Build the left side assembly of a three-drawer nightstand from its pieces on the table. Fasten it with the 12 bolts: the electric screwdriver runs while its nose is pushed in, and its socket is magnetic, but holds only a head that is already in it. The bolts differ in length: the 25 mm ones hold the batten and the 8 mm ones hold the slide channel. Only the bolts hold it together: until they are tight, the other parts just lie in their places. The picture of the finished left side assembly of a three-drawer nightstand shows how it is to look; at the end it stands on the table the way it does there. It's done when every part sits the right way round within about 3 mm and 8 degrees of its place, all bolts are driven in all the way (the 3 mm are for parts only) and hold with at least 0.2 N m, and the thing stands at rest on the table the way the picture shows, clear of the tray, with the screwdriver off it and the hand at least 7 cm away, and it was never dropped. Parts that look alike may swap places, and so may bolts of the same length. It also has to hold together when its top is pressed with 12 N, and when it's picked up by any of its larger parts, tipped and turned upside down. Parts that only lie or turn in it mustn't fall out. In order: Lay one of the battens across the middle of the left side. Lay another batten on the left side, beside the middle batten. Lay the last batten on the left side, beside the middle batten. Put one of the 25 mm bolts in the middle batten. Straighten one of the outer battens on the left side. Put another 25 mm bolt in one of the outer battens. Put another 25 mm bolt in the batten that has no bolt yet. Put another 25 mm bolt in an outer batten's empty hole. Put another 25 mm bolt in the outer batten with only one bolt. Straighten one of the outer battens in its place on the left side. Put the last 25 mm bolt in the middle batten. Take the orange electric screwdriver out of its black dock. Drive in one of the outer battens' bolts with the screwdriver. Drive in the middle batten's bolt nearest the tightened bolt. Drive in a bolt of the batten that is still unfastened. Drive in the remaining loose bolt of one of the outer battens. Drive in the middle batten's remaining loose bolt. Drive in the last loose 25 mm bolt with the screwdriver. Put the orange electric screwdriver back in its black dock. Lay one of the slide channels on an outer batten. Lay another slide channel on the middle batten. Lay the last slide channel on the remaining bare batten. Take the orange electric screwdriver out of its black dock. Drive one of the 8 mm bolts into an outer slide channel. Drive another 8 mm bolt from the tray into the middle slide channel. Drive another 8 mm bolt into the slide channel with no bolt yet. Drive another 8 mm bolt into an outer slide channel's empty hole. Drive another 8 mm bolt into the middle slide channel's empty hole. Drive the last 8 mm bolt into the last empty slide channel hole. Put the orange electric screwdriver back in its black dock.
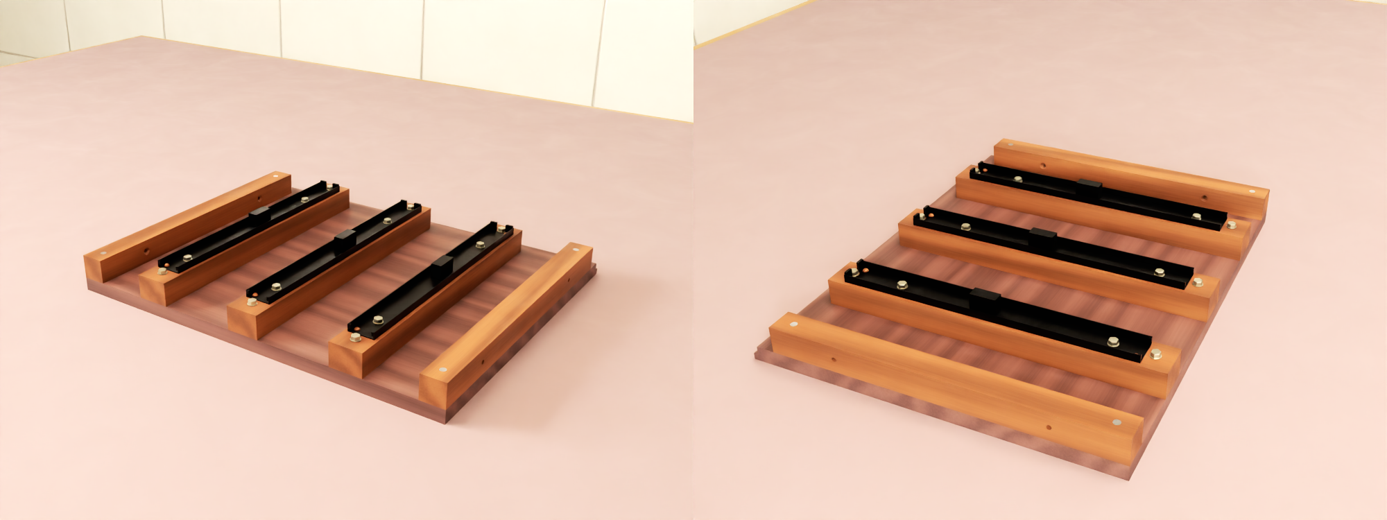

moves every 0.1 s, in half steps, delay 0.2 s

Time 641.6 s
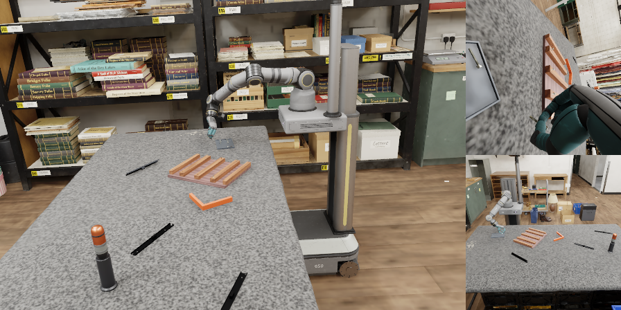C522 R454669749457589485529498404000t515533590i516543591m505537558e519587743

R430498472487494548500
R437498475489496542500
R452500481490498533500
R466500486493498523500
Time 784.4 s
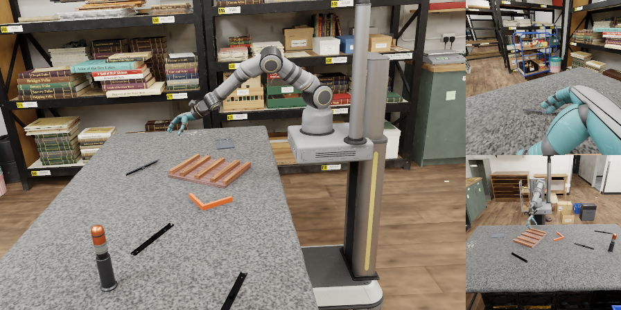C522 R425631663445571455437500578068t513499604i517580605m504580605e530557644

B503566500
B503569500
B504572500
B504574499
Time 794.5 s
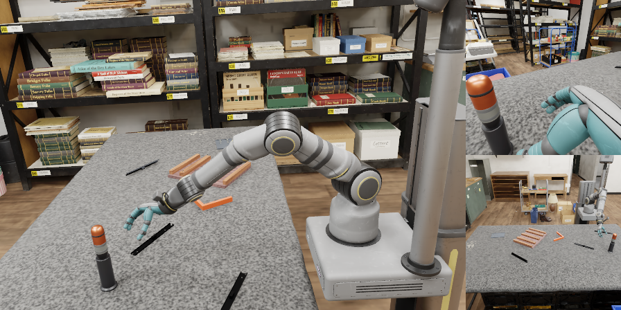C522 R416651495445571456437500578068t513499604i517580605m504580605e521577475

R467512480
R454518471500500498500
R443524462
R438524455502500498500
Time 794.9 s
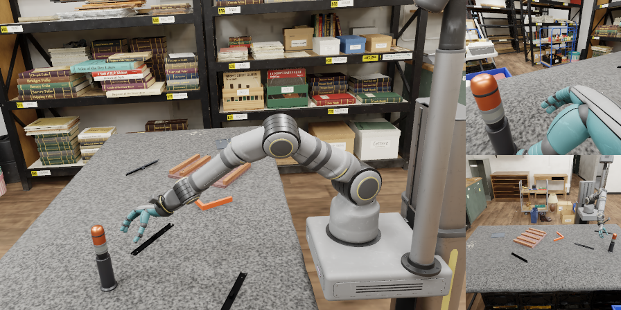C522 R412652493445571456437500578068t513499604i517580605m504580605e519579475

R436522455
R439518457
R443514460500500500500
R447508462
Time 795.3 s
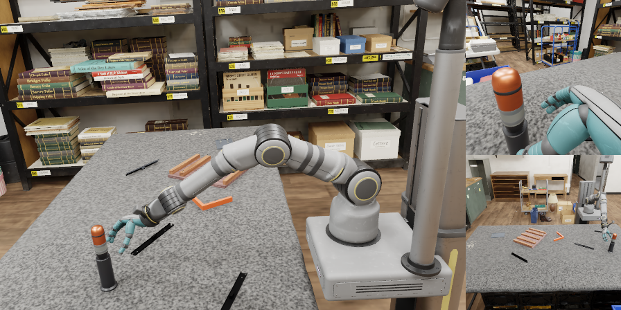C522 R403656486446572456437501578068t513499604i517580605m504580605e514585479

R454504465
R460502470
R469500477
R478500484
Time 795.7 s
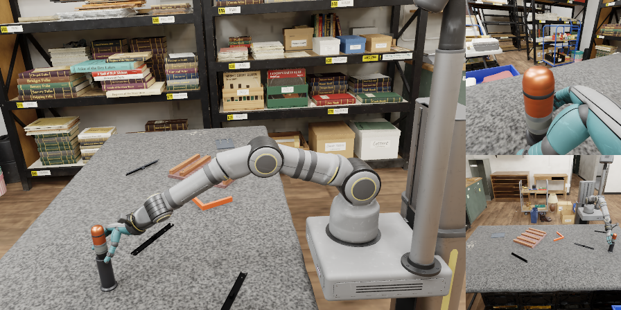C522 R395658480447572456437501578068t513499604i517580605m504580605e510594483

R487498489
R491498495
R496500496
hold
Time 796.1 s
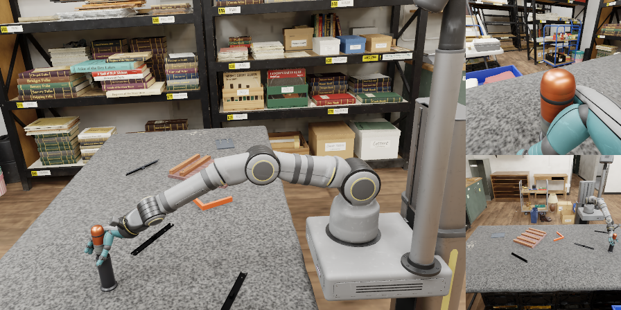C522 R391658477446572456437501578068t513499604i517580605m504580605e508600484

hold
hold
hold
hold
Rt500505500i500498500m500497500
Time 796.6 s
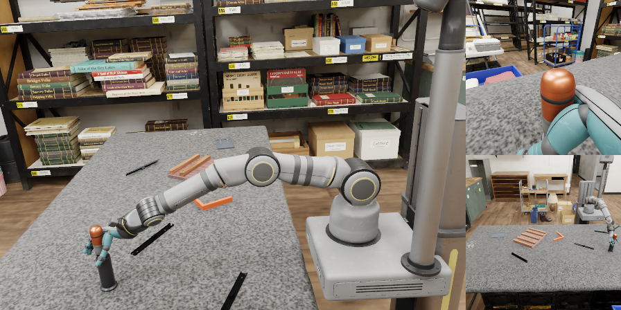C522 R391658477446572456437501578068t513499604i517580605m504580605e507601484

Rt500507500i500496500m500495500
Rt500507500i501496500m500495500
Rt500506500i501496500m500495500
Rt500506500i500496500m500495500
Rt500505500i500496500m500495500
Rt500505500i500495500m500495500
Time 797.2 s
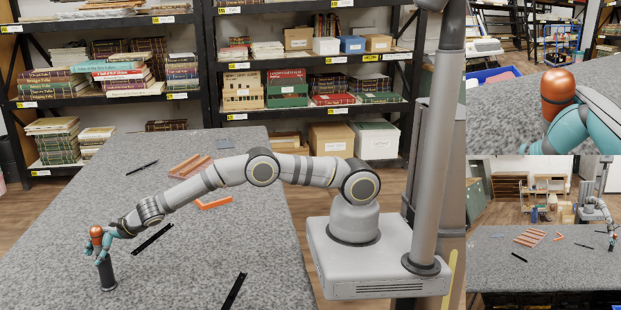C522 R391658477446572456437501578056t513507604i518575605m504574605e507601484

Rt500504500i500495500m500495500
Rt500504500i500495500m500495500
Rt500504500i500495500m500495500
Ri500495500m500495500
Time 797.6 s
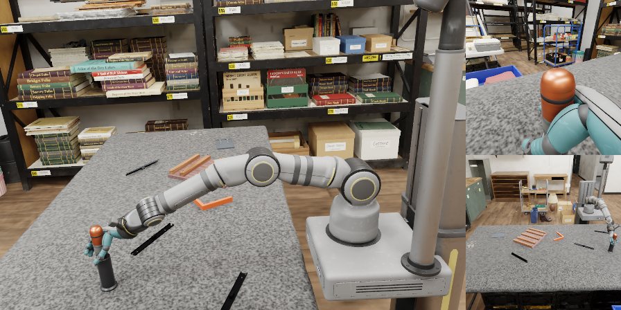C522 R391658477446572456437501578044t513512604i518570605m504568605e507601484

Rt500503500i500495500m500495500
Rt500498500i500495500m500495500
Ri500494500m500495500
Ri500494500m500495500
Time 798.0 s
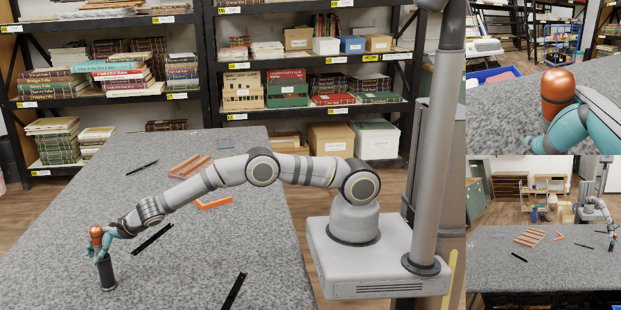C522 R391658477446572456437501578034t513516604i518564605m504562605e507601484

Ri500494500m500495500
Ri500494500m500495500
Ri500494500m500495500
Ri500494500m500495500
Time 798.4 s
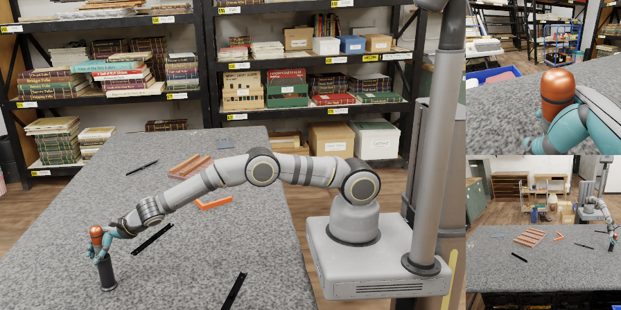C522 R391658477446572456437501578030t513514604i518556606m504556605e507601484

Ri500494500m500495500
Ri500494500m500495500
Ri500494500m500495500
Rt500504500i500496499m500499499
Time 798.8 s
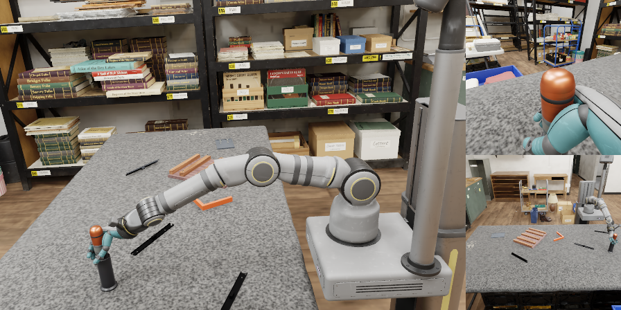C522 R391658477446572456437501578023t513514604i518549606m504550605e507601484

Rt501516498i499492496m500497498
Rt502526494i499486493m500493496
Rt502527491i499485491m500490494
Rt501516494i498489494m500489494
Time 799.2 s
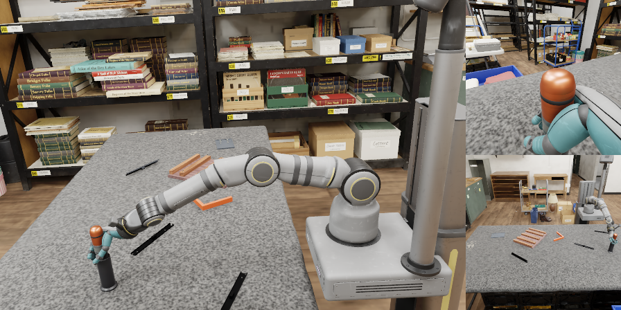C522 R391658477446572456437501578015t513518604i518543605m504547605e507601484

Rt501515495i497487495m500490496
R502498504t502514495i498485494m500495500
Rt502515494i498484492
Rt502516494i498483492m500499501
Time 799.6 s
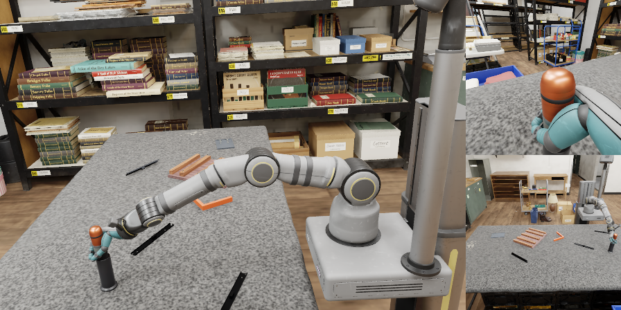C522 R390658477446572456437501578000t513531601i518539603m504538601e507602484

hold
Ri498483491
Ri498479489m500501501
hold
Ri498483491
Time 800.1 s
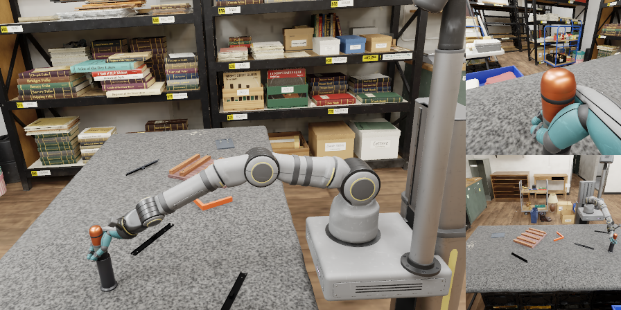C522 R390658477446572456437500578000t513530601i518542605m504535601e507602484

hold
hold
hold
hold
Rm500502501
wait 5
Rt501516494i498483491
hold
hold
hold
hold
Rm500502502
hold
hold
Rm500501500
hold
Ri498482490
Rt500516494
Rm500501501
hold
R504494502
R504490502
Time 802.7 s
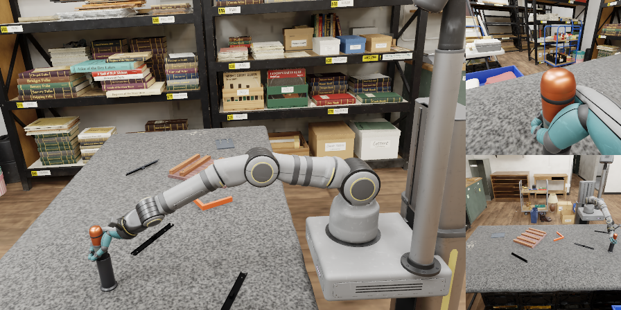C522 R390658477446572456437501578000t513530601i517539604m504538603e507602484

R504482500t501516494
R502470500
R502458500m500496497
R502446502
R502440502
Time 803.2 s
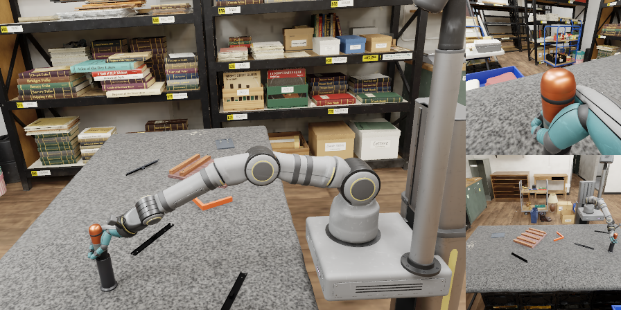C522 R390656476446572456437501578000t513530601i517539604m504538603e508601484

R502430500
R500424498
R498416498
R500412498m500499499
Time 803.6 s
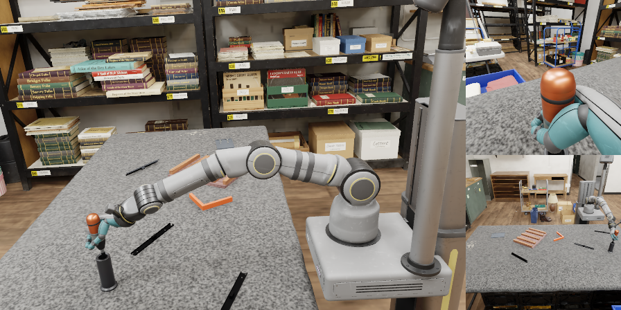C522 R390647476446572456437500578000t513530601i517539603m504536601e509597485

R500408498500500498500
R502412500
R502424500
R500440502
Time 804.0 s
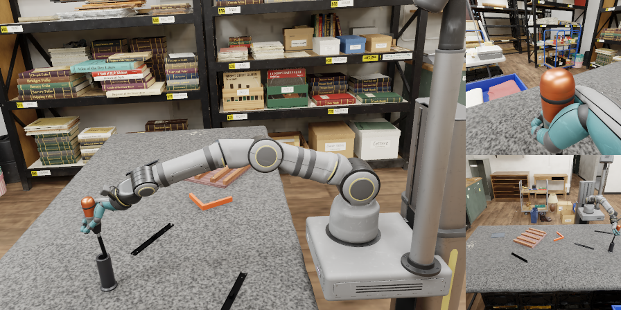C522 R390634476446572456437501578000t512530601i517538603m503536601e510593486

R500460502
R500478502
hold
hold
